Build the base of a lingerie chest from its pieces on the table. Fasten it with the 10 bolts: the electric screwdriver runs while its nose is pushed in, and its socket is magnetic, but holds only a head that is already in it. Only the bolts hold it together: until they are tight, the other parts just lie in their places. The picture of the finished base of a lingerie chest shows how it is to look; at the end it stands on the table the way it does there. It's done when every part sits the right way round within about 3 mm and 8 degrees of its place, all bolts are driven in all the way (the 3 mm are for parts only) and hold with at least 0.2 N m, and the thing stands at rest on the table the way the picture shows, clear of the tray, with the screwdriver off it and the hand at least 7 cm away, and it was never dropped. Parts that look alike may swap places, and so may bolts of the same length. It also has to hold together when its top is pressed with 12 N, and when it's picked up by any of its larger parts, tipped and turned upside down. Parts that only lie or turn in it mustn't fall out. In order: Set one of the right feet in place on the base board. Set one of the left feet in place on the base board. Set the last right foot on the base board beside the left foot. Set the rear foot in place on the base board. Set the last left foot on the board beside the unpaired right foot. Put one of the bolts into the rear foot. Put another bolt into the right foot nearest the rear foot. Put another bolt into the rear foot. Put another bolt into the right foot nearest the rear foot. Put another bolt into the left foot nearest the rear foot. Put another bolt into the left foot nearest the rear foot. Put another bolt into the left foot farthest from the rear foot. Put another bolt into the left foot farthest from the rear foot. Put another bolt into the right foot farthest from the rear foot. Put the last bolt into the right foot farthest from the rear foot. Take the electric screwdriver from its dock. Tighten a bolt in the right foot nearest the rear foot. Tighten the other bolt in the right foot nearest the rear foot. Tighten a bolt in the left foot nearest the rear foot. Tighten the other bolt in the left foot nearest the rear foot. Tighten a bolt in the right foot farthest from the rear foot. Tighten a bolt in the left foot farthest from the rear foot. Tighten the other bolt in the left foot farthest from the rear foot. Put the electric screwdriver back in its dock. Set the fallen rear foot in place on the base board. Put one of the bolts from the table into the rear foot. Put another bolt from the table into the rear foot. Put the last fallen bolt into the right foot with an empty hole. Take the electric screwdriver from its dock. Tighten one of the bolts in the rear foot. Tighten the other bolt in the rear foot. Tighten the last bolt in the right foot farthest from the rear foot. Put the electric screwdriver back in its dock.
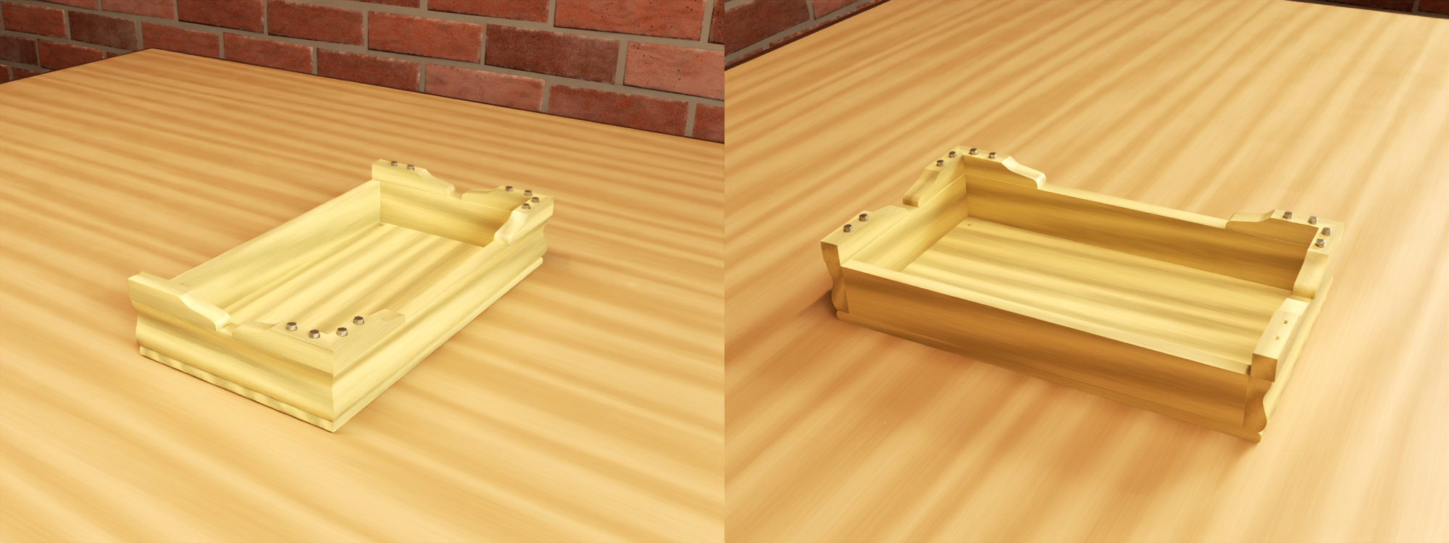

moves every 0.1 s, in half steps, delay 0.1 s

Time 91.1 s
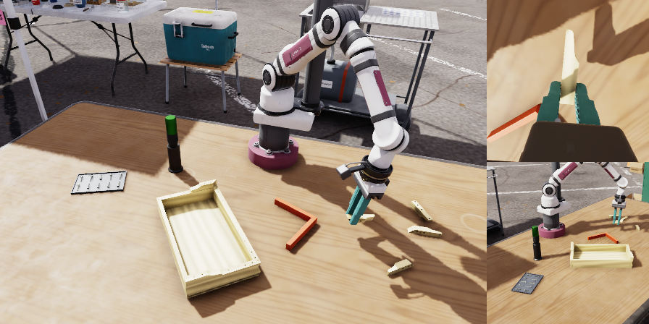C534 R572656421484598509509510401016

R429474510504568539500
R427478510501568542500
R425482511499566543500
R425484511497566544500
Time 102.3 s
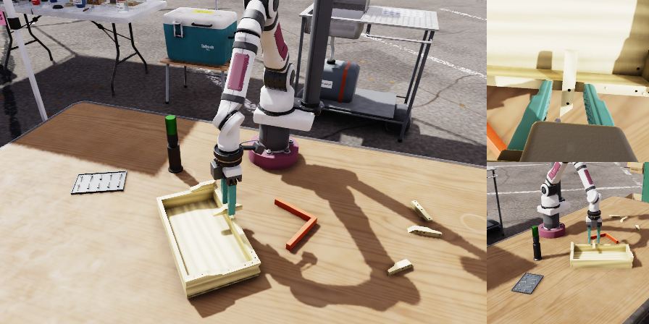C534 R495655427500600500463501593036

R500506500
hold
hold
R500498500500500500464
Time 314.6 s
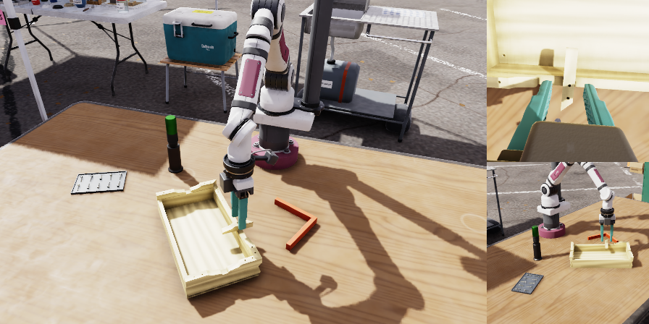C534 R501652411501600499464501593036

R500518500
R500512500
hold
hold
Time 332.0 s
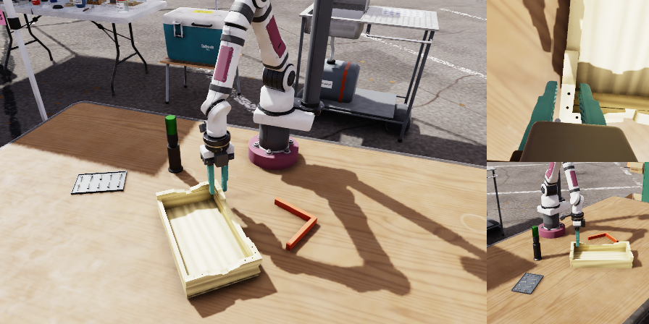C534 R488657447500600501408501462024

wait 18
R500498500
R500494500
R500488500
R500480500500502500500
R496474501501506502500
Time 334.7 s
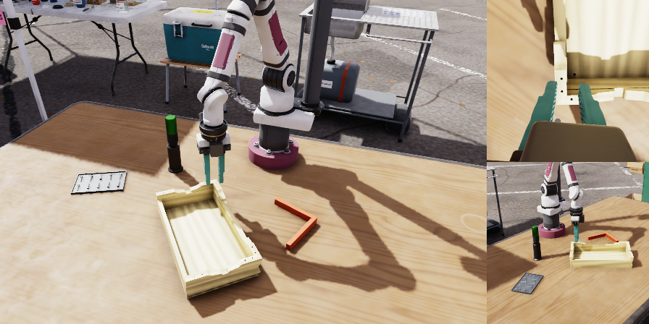C534 R484649448499600501403499477025

R445478512506568504500
R438484512506572504500
R435490514507574506500
R435492514509574507500
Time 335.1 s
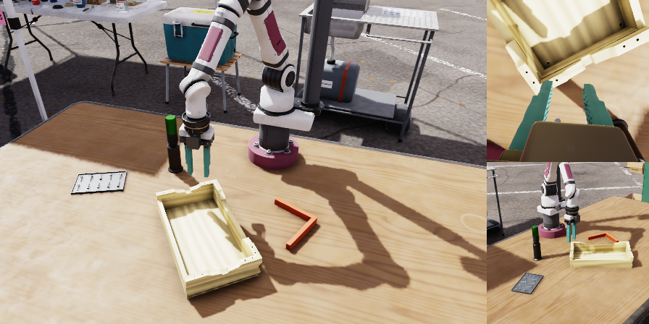C534 R472645450498600505403497525034

R435492514509574507500
R433494515508572510500
R433496515509572512500
R433498515509574512500
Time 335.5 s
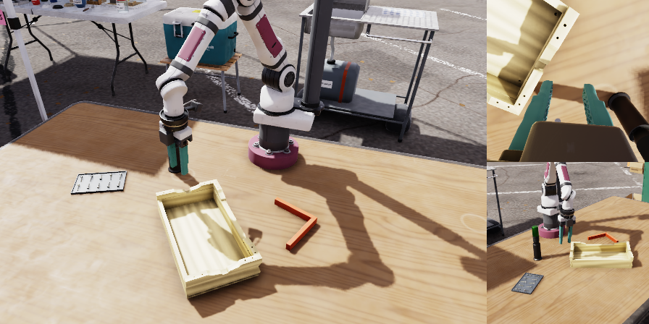C534 R458643453498599512429491570034

R433498515507574514500
R433500515507572514500
R433502515508572516500
R432502513509572518500
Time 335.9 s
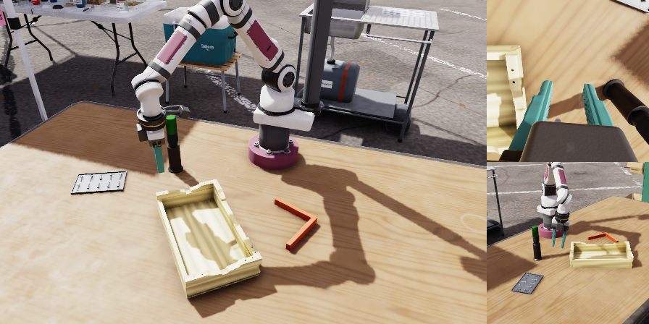C534 R444643457498598518474482595034

R432504513508572521500
R432508513506570521500
R432510513506570521500
R435510514506570521500
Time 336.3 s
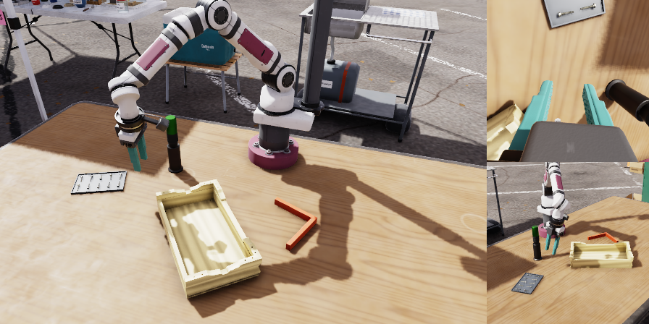C534 R431643460497597525526477594034

R434512512505570524500
R434514512504570526500
R436518511504570528500
R438524512504568528500
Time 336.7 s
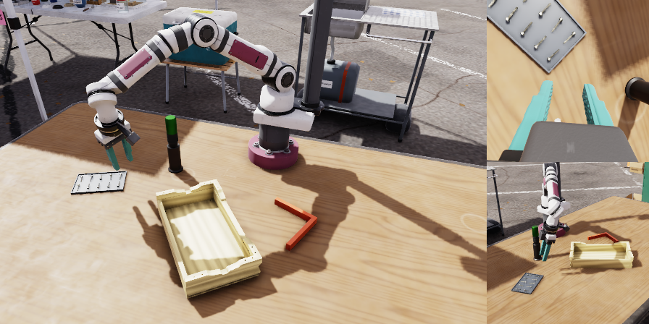C534 R417645463496595530572482567034

R444530510504564526500
R450534510504558526500
R462534508502546523500
R474532504500532517500
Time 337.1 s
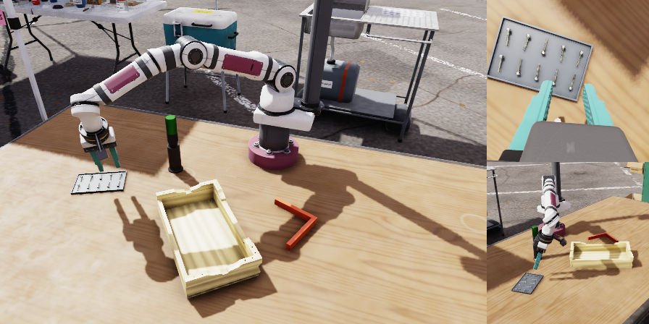C534 R407651465494593535596495529034

R485526501499518509500
R492518501500508504500
hold
R499504498
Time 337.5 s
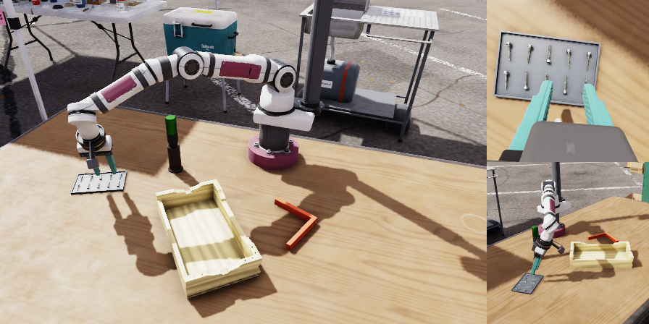C534 R404656466493593536599501517034

hold
hold
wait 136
R500500500500500500492
R500506500
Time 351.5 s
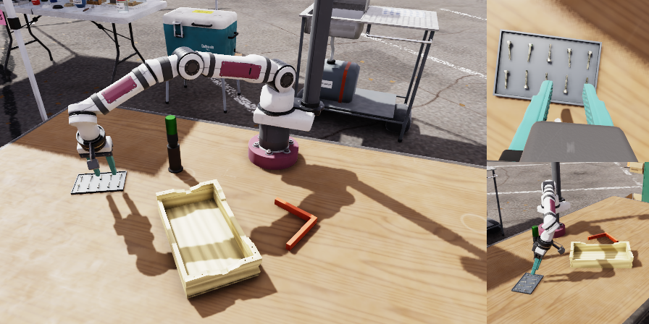C534 R404656466493593536598501517034

R498512501500502500500
R498520501500504500492
R498524501500506500500
R498528501500504500494
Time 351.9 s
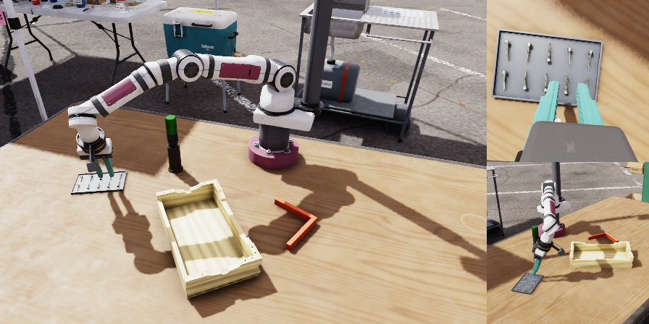C534 R404658466493593536599501516018

R498530501
R499530498
R499526498
R499520498
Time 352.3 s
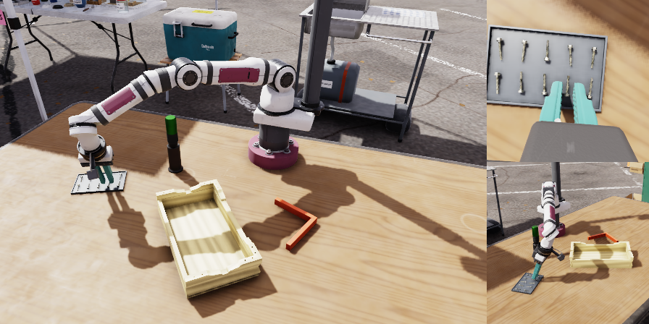C534 R404664466494593536599501514012

R500512500
R500506500
hold
hold
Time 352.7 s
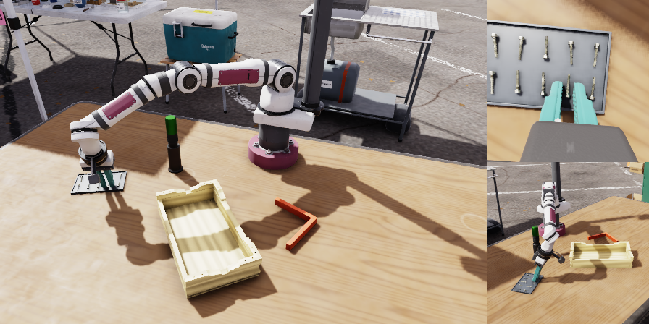C534 R404667466494593536599501514012

R500502500500502500495
hold
hold
R500502500500500500497
hold
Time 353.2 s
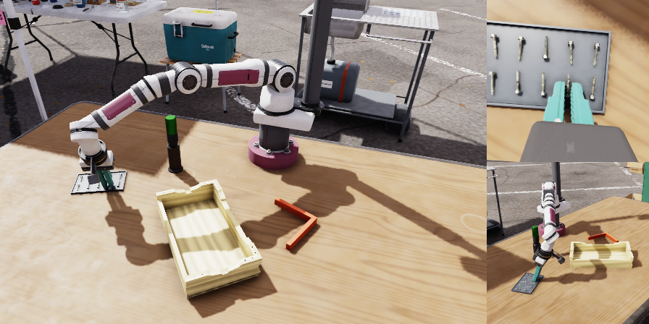C534 R404667466494593536599501513007

hold
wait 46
R502496499497500499500
R504486499495498498500
R511468494486496492500
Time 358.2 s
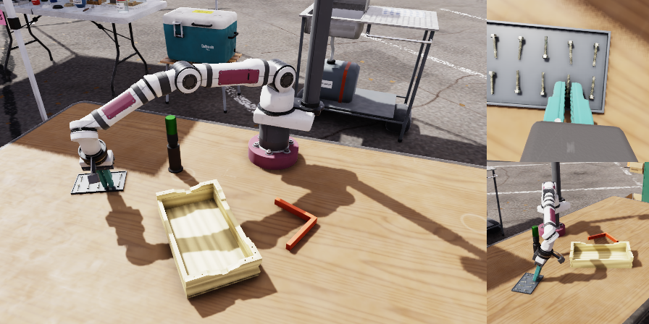C534 R404666466495593535599500514006

R518452487475494486500
R535442478460494479500
R551438470447492473500
R565440463439488469500
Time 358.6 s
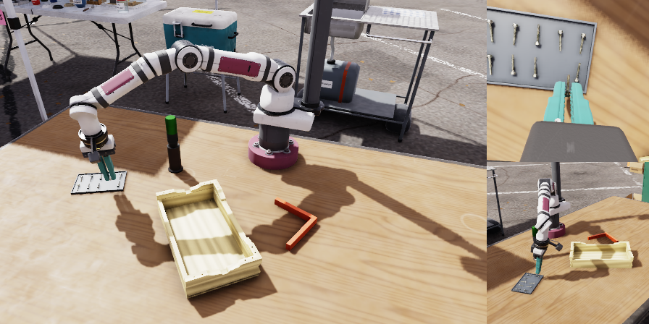C534 R409657462503599515598494519006

R576446459434486467500
R584454456430486468500
R589462452427488472500
R591472451428490474500
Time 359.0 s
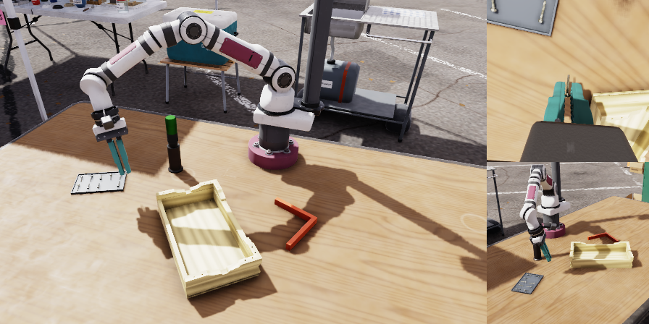C534 R425647454524593472593486533006

R593480452427492476500
R586492457431492481500
R573502462434494484500
R557510470446496488500
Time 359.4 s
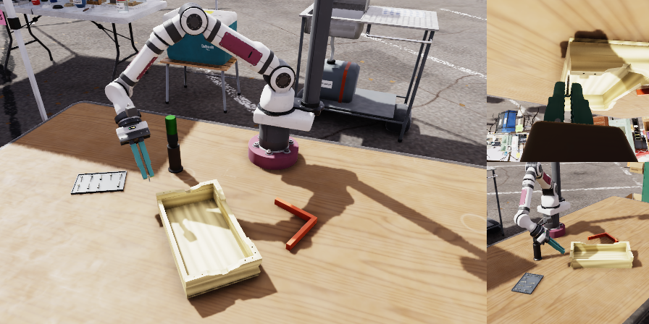C534 R443645444537566435590493544006

R542516480460498491500
R524516491476500494500
R511514496490500495500
hold
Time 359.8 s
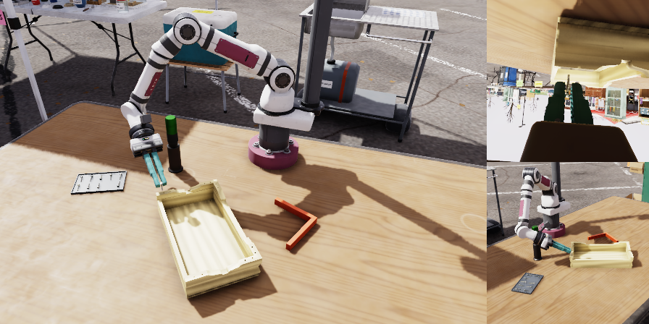C534 R450648441541546421589499546006

hold
R500500500
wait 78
R500502500497500499500
R500504500496500500500
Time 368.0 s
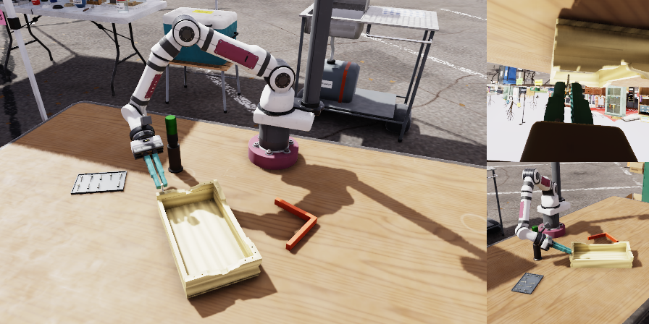C534 R451648440542545421589498546006

R500506500
hold
R502504499
hold
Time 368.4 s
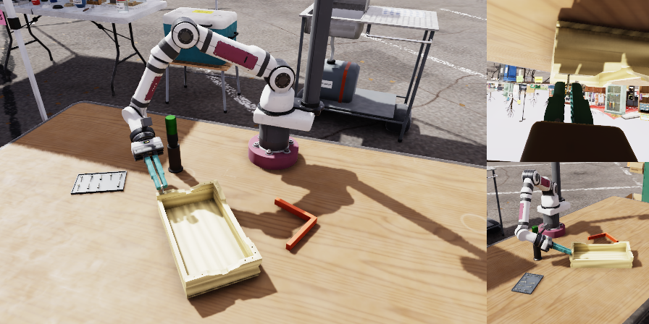C534 R451649440542544420589499546006

R503502501
hold
hold
R498500501
hold
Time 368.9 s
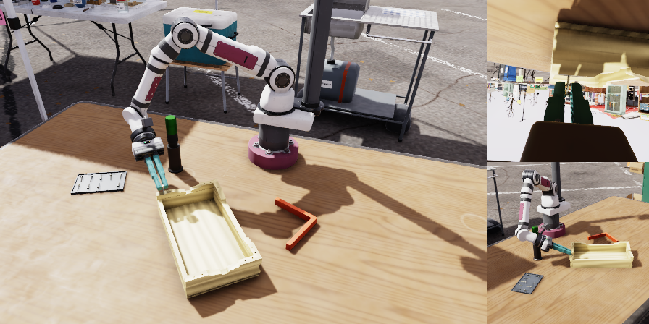C534 R451650440542544420589499546006

R497502499
R499504498
R502504499
hold
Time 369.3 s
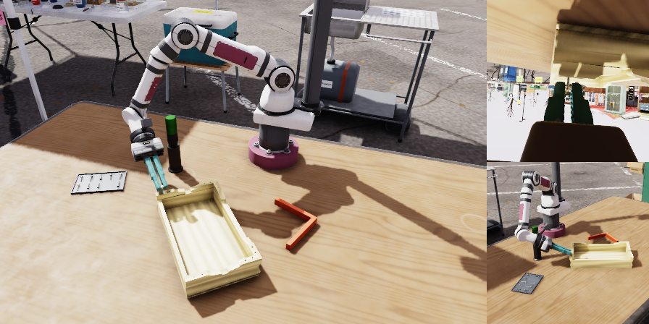C534 R451650440542544421589499546006

hold
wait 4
R500502500
R500504500
R500504500
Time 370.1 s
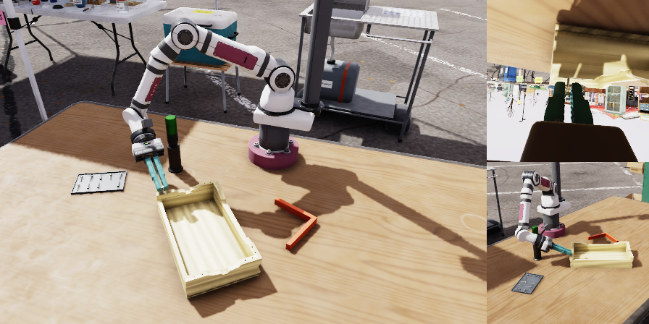C534 R451651440542544421589499546006

R500502500499500498505
hold
R500500500500500500500
hold
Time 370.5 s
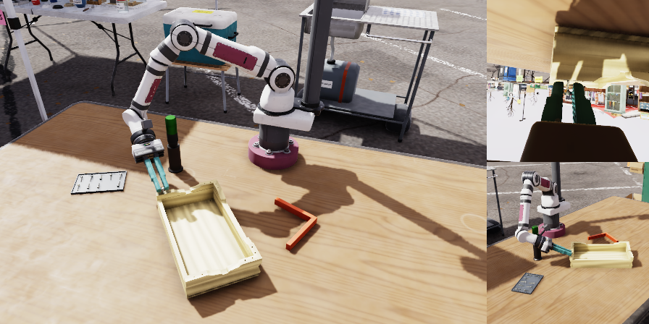C534 R451651440542543420589499546011

hold
hold
hold
hold
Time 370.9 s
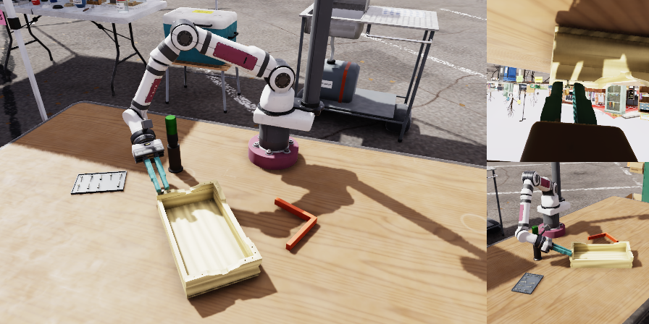C534 R451651440542544420589499546011

hold
hold
hold
hold
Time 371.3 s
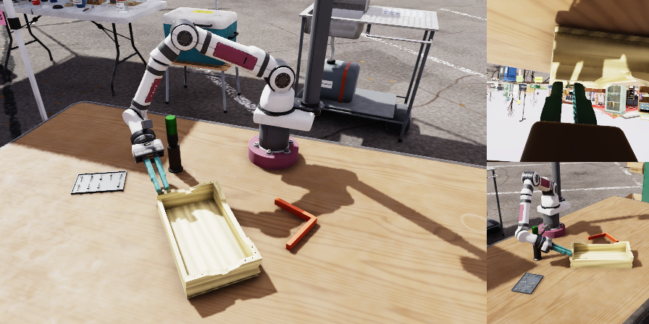C534 R451651440542544420589499546011

hold
hold
hold
hold
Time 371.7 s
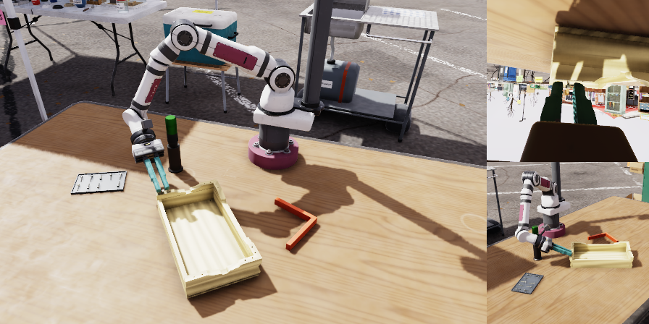C534 R451651440542544420589499546011

hold
hold
hold
hold
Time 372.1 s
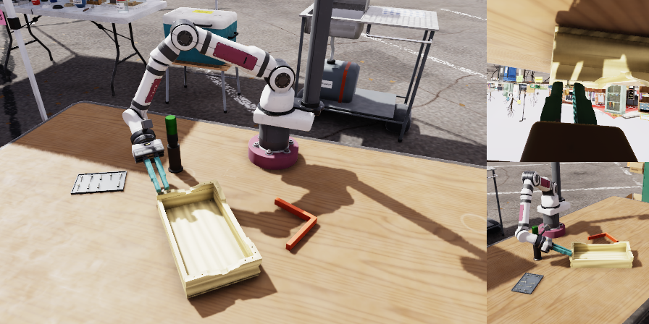C534 R451651440542544420589499546011

hold
hold
hold
hold
